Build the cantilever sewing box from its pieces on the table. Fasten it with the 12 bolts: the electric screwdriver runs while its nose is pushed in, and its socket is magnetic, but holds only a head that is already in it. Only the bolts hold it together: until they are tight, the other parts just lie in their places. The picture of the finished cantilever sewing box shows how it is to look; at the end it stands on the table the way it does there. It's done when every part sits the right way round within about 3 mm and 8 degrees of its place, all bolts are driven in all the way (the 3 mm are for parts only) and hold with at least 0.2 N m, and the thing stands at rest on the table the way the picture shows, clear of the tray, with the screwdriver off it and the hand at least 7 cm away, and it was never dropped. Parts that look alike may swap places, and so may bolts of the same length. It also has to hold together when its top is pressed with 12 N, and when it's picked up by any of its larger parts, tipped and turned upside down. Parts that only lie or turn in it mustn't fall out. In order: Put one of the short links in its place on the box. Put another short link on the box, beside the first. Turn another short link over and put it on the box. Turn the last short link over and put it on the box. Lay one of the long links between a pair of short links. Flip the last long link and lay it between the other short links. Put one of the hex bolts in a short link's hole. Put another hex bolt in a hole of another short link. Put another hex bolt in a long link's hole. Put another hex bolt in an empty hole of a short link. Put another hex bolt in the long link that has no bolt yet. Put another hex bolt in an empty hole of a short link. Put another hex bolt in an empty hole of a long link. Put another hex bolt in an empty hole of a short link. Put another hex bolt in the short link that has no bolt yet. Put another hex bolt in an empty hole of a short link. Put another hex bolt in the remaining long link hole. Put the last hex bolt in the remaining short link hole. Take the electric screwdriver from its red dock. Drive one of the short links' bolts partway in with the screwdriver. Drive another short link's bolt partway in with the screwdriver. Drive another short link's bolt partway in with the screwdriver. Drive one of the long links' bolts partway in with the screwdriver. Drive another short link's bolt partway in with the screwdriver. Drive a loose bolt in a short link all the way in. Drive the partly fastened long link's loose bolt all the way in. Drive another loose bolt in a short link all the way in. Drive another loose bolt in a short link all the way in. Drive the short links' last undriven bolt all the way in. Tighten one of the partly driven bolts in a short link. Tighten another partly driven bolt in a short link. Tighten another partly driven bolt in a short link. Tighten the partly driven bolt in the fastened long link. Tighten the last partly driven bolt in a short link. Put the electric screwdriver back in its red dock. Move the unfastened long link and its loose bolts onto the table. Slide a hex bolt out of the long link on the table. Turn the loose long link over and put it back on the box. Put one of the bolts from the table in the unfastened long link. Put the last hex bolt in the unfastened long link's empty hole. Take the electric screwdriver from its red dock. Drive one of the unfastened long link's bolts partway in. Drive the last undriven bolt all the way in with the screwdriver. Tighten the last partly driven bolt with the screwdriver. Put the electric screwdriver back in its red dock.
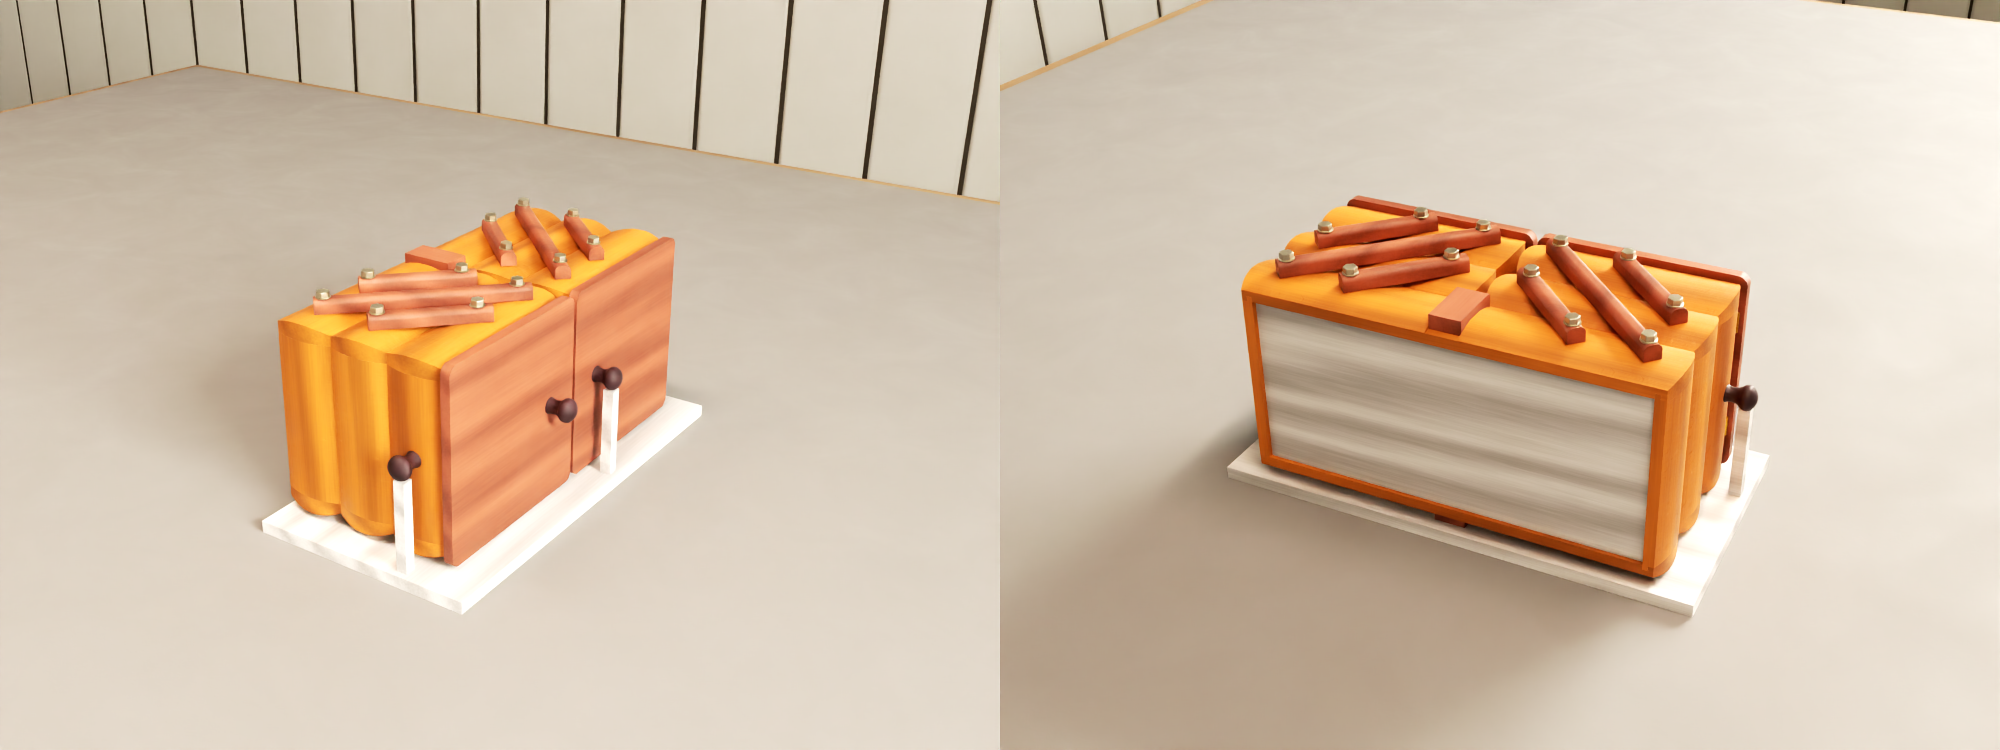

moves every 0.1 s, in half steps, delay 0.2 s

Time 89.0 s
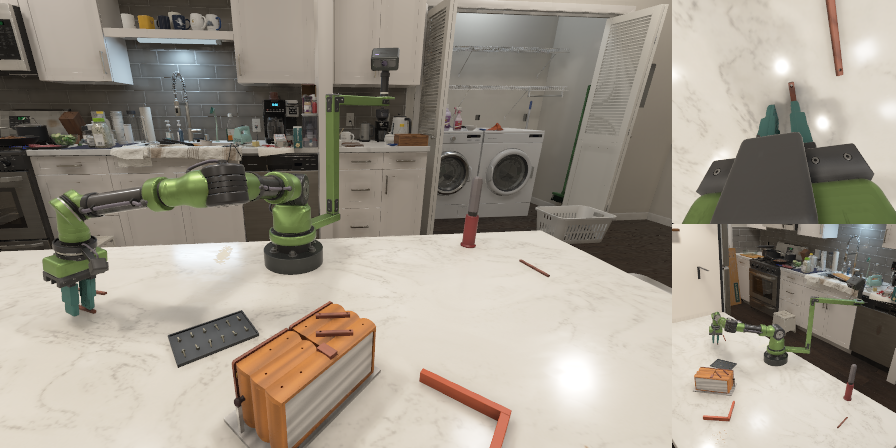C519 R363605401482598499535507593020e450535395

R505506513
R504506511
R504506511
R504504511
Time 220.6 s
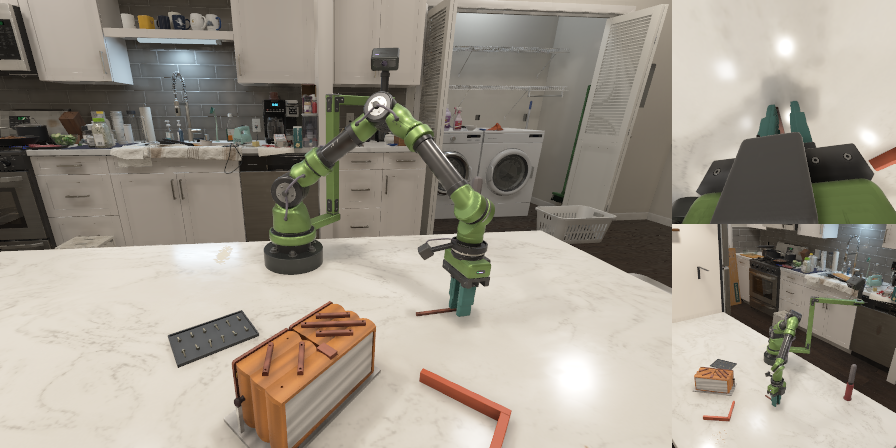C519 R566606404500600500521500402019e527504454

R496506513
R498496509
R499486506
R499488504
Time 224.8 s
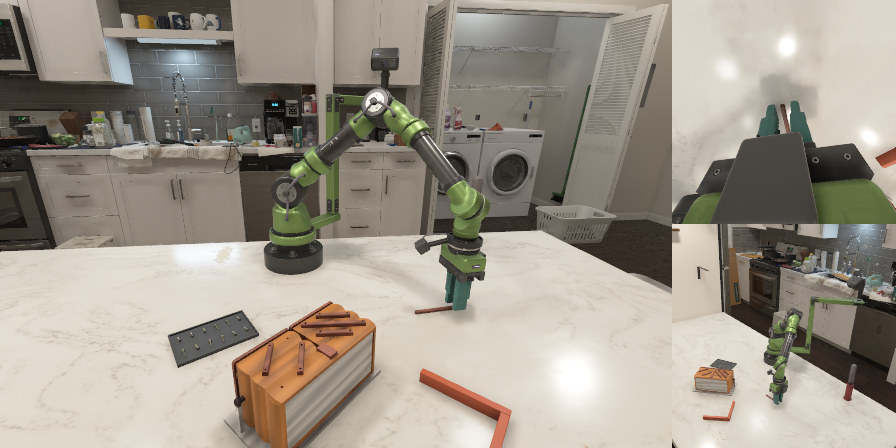C519 R565605408500600500521500402020e526502456

R507502480
R505502481
R502506491
R500510502
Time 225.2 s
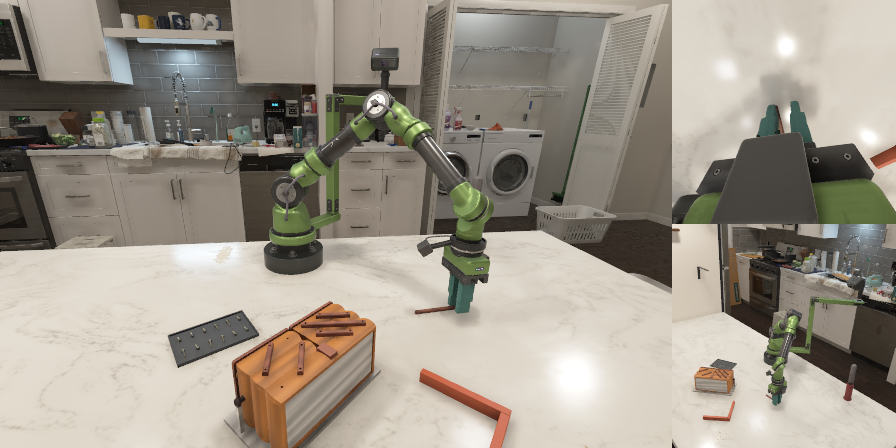C519 R566605404500600500521500402020e527504454

R498506509e504502511
R496504513
R497506515
R497506515
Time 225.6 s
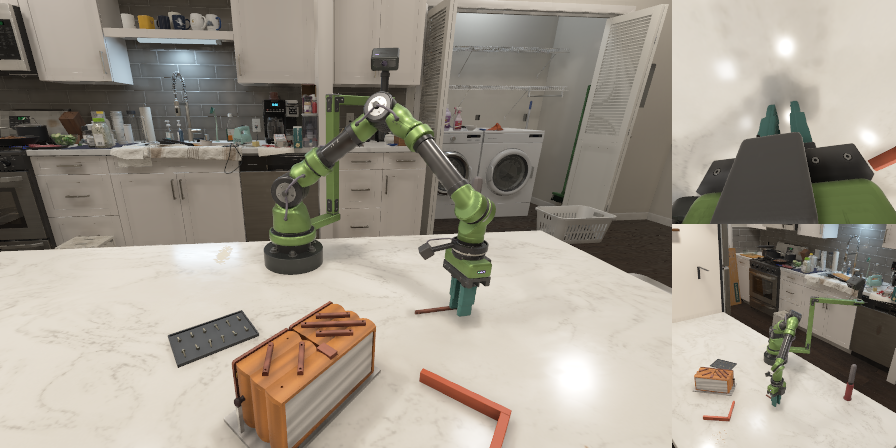C519 R566606404500600500521500402019e527504455

R497508515
R496504513
R495496515
R495492517
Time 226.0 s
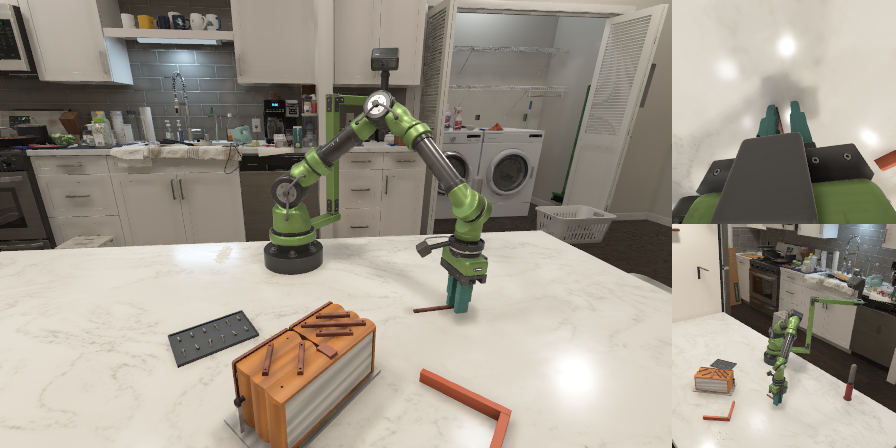C519 R566606407500600500521500402020e527503456

R498492511
hold
hold
hold
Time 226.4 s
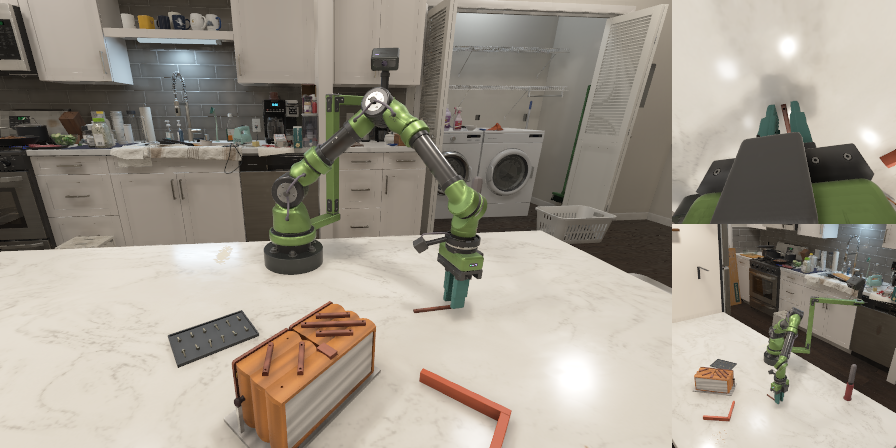C519 R565605410500600500521500402020e526501459

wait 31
R500504500
R502508500
R502510500500502500500
R500510498
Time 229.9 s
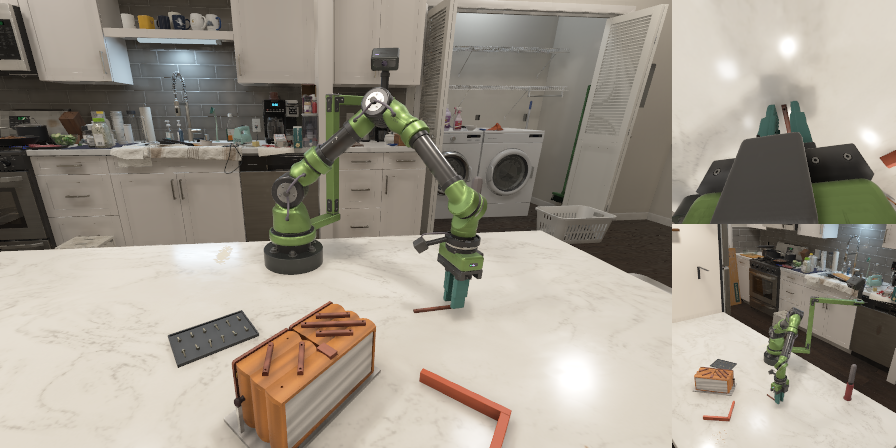C519 R565605410500600500521500402020e526501458

R500508498
R500504500
R500502500
R500500500500500500480
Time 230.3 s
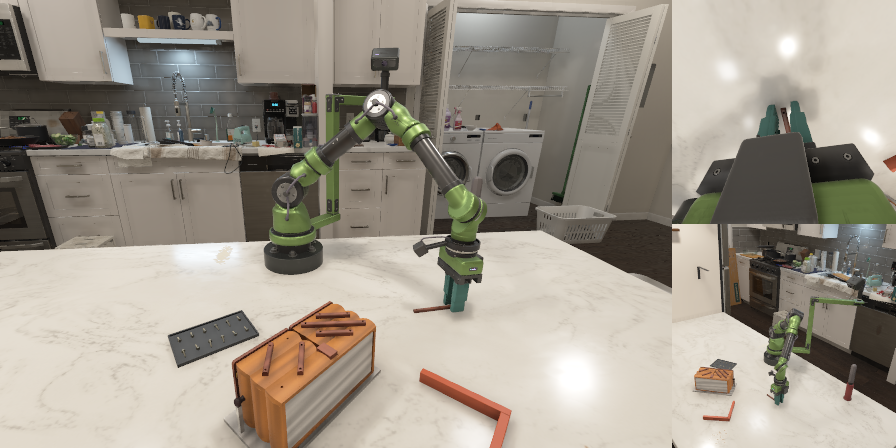C519 R565607409500600500520500402020e527503458

R500500500
hold
hold
hold
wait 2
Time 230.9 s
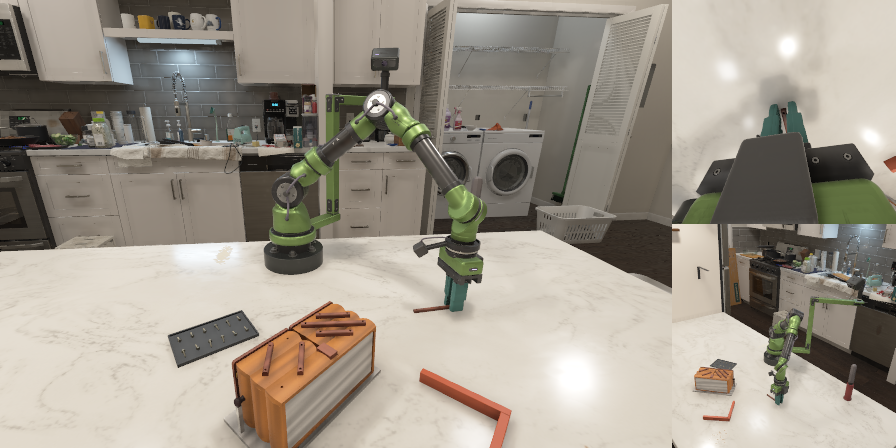C519 R565607409500600500520500402007e527503458

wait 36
R500496500
R500490500
R499476496500506500500
R498462490500512500500
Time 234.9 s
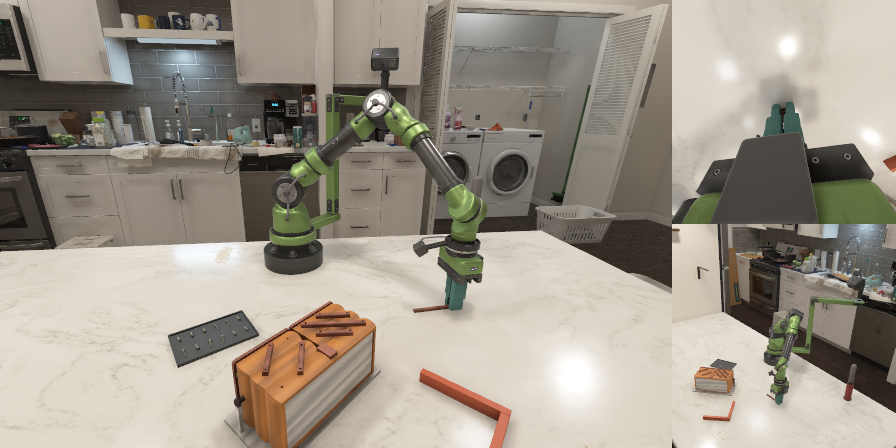C519 R565606409500600500520500402007e526502458

R493448471500522500500
R486436446500532500500
R476438427500536500500
R470448416500538500500
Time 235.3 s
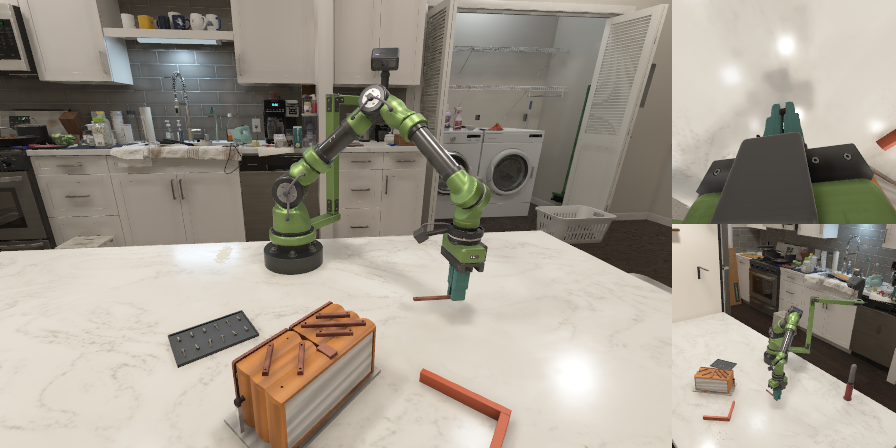C519 R564597405500600500507500400007e524500458

R463458411500536500500e499510462
R459464410500534500500
R451466411500534500500
R443468413500534500500
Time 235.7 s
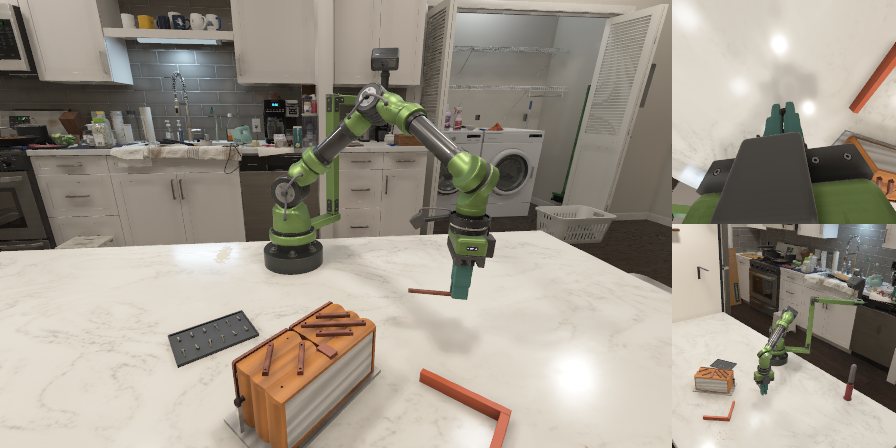C519 R556585384500600500476500403007e522500448

R442474415500532500500
R440478416498532500500e491520449
R436480420498532500500
R433482425500532500500
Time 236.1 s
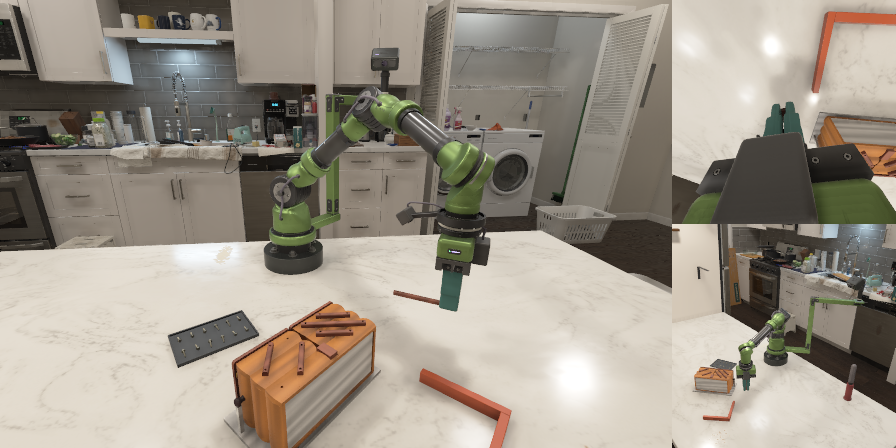C519 R543579365500600500453500412007e519504437

R425484426500532500500
R417486428500532500500
R414488433498534500500
R414490441498536500500e471522453
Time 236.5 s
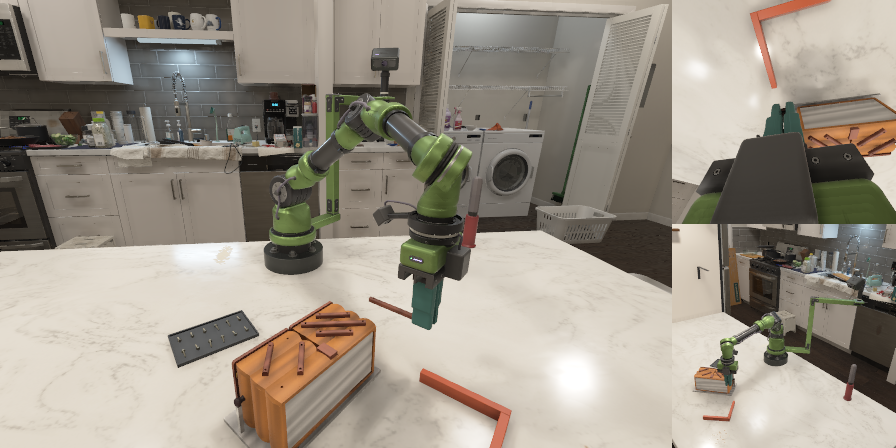C519 R529576351500600500435500424007e516507428

R411492445500536500500
R409494448500538500500
R406496452500542500500
R405500459498544500500
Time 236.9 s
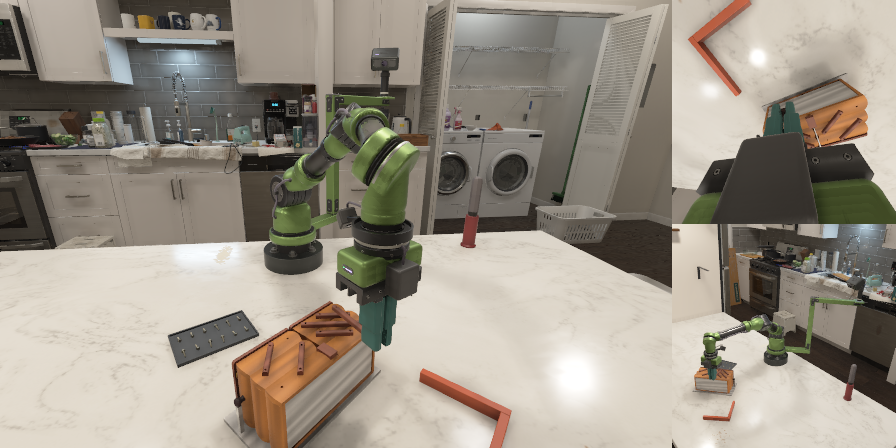C519 R510574338500600500417500445007e508511416

R409506468498546500500
R417514479500546500500
R441518489500540500500
R469520496498528500500e501514492
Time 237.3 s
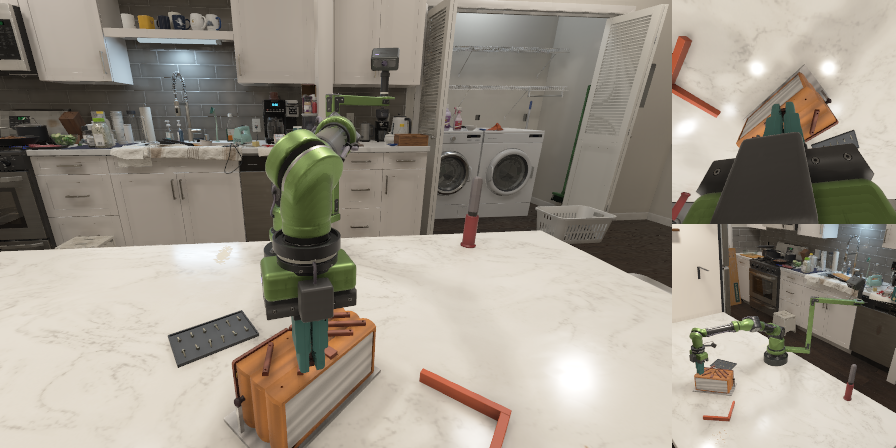C519 R489574329500600500403500476007e499515407

R487520498498514502500
R498518500
R500514500500502500500
hold
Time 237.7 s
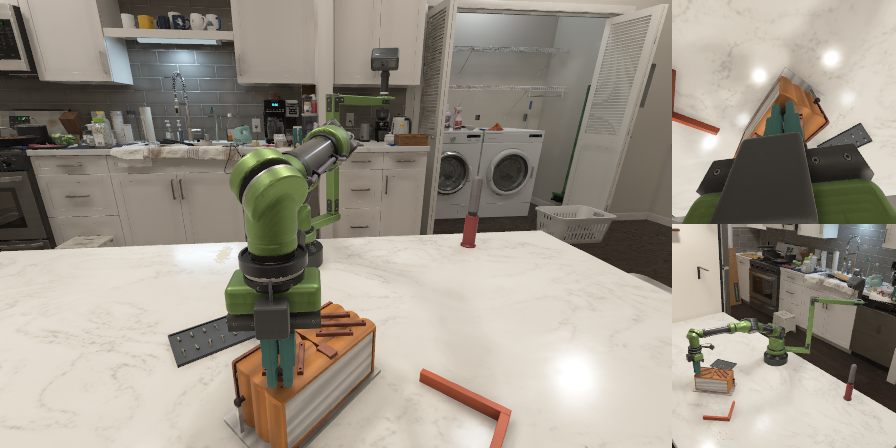C519 R483578328499600500400499493007e497518405

hold
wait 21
R500502500
R500506500
hold
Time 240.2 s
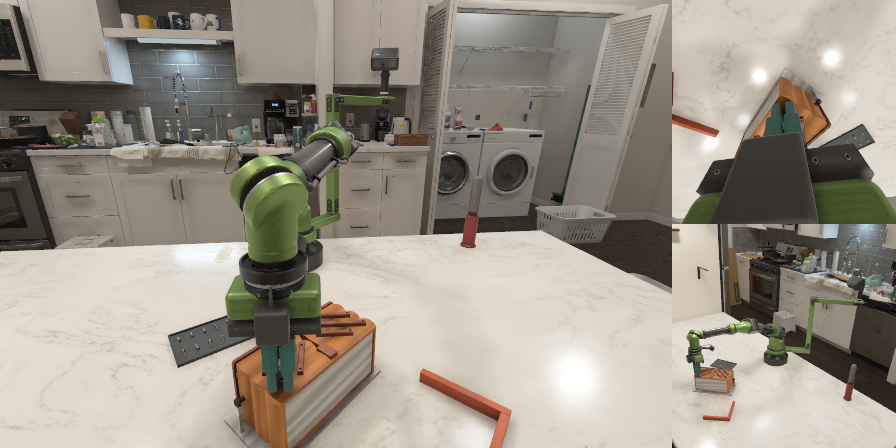C519 R483580328500600500400500494007e498519405

R500504500
hold
R500502500
hold
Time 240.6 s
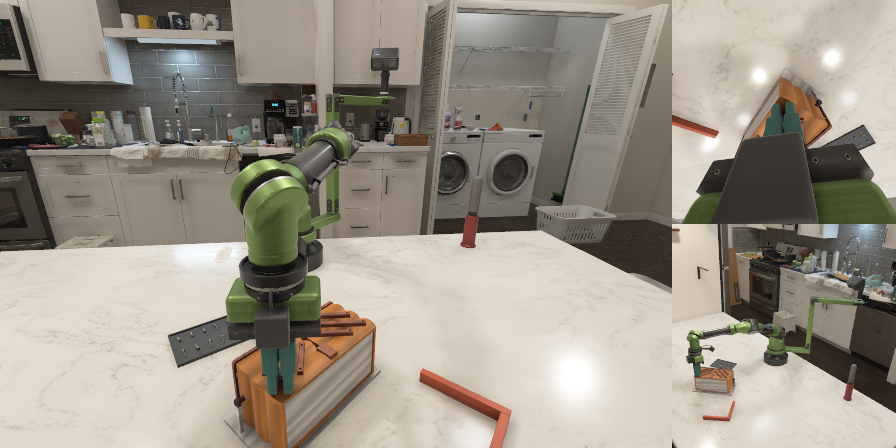C519 R483581328500600500400500494007e498519405

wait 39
R500500500500500500514
R500500500500500500506
hold
hold
hold
hold
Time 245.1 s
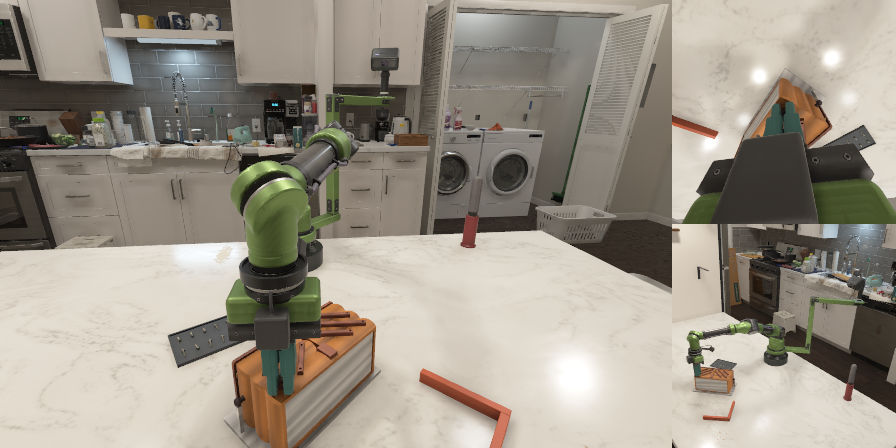C519 R483581328500600500400500494011e498519405

R500498500
R500488500
R500476500500504500500
R496468503500514500500
R491464508502528500507
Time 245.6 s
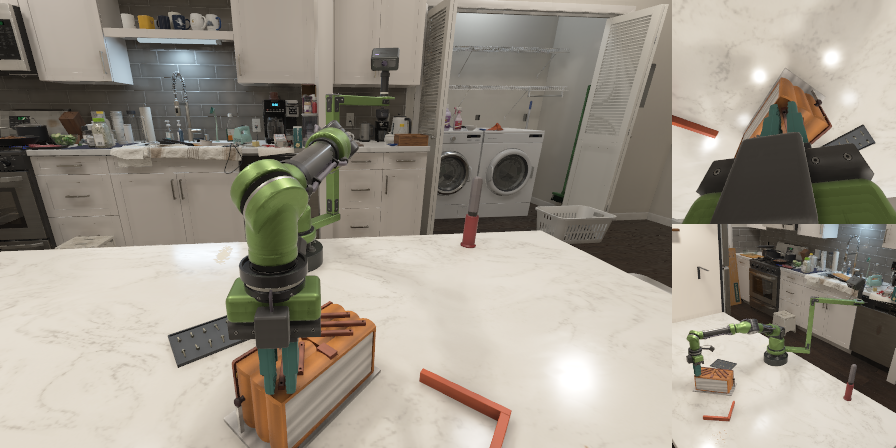C519 R483580328500600500400499494013e498519405

R485462517504544499500
R474464523504554499500
R467474531504556499500
R466482535504558499500
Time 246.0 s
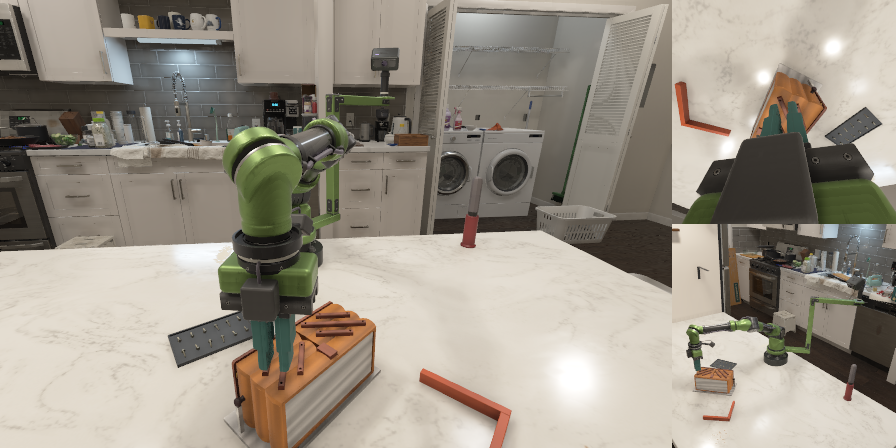C519 R481572330500600501401500515013e497516406

R462488536502558500500e513488514
R458494538502558498500
R459500540504558497500
R457504541504558497500
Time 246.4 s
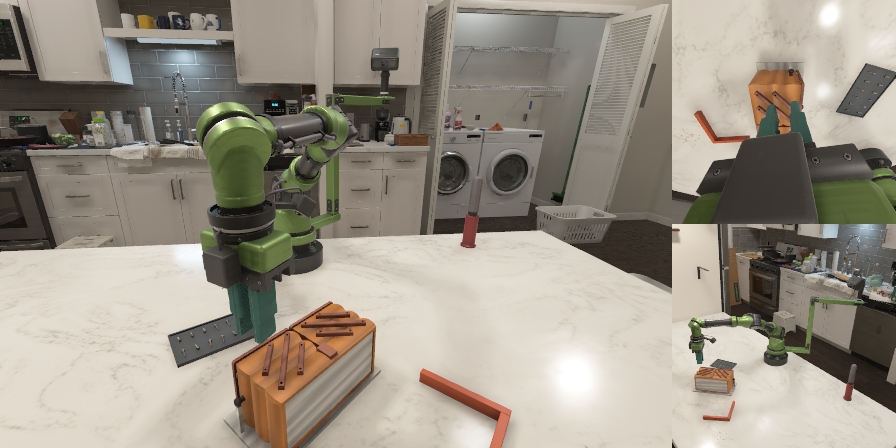C519 R472568338502600503420500560020e499511410

R455510541504558497500e511502506
R455512541502558498500
R457516541502558498500
R457518541502558498500
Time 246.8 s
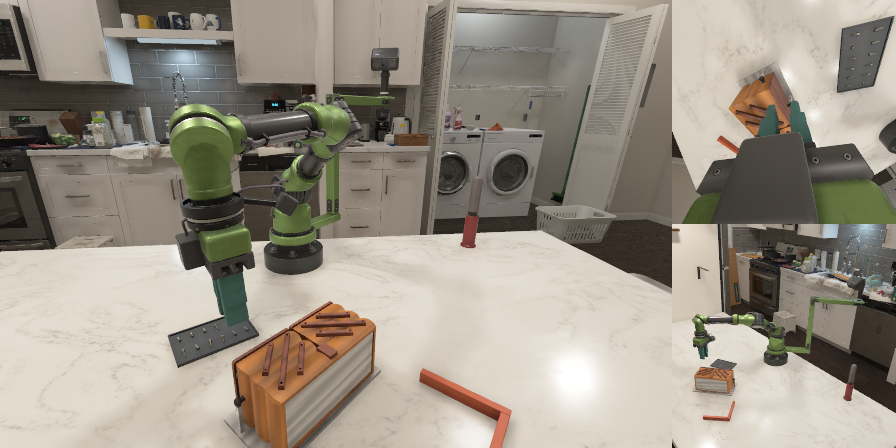C519 R463569347505600503454500589020e501511412

R455522541501556496500e509514494
R455526541501556496500
R459530542502558498500
R461532540500558498500
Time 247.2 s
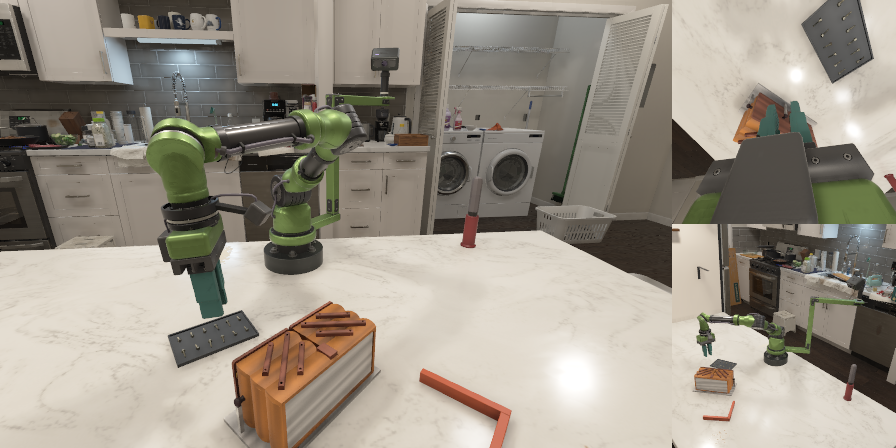C519 R454572355509600501491500600020e502512412

R460536538500558498500
R460544536500558498500e504542479
R463552533497558496500
R467560529497556496500
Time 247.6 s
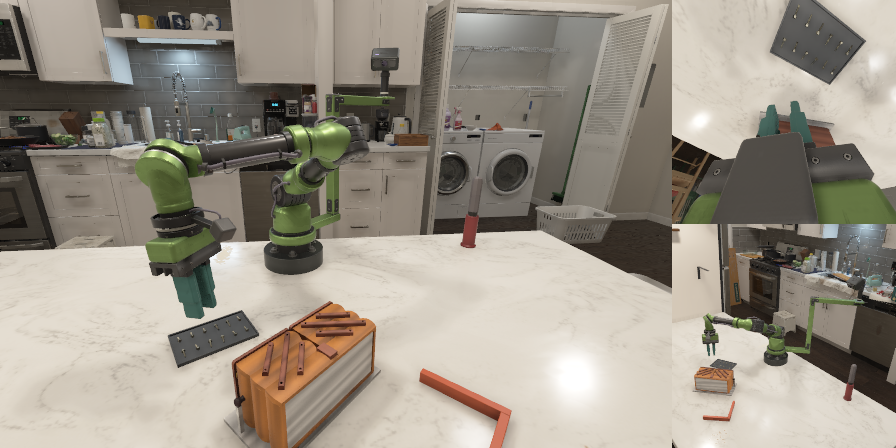C519 R444581365510599496540500592020e504520408

R476566523500550498500
R485564517500542500500e509566480
R492552510498528500500
R495536505498514500500
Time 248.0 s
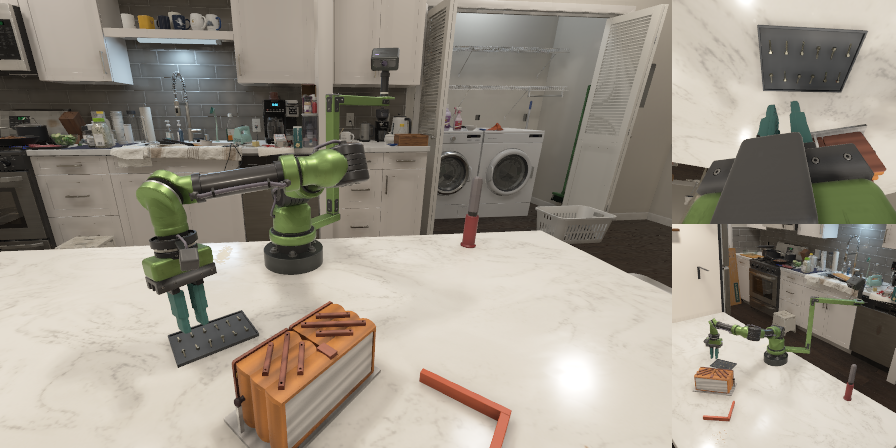C519 R438593370510599491570499571020e505529404

R500524500500506500500
R502516500
hold
hold
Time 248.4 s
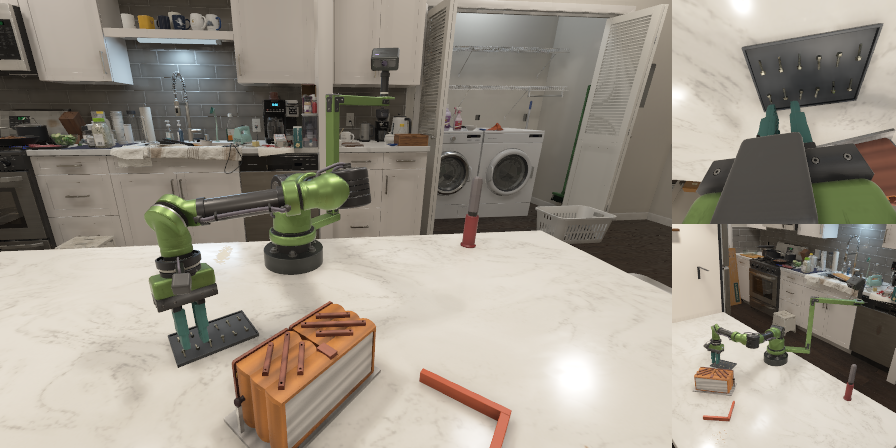C519 R437601371509599489580500560020e506537402

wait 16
R500500500500500500494
R502504500500498500500
R502508502500496500500
R505512503500494500504
